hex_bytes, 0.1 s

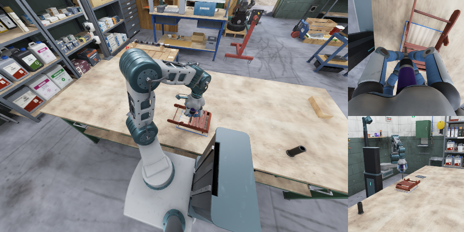R 114 583 446, -2 100 1, 76 1 65, 22, tips 0 -20 156, 21 0 156, 0 20 156, -20 0 155. Base. Head -75 54. Camera 779, 0 81 59, 100 0 0

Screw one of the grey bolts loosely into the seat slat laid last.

8067E5827800800800F578008008007F38007F3800800800800800800800800800800800
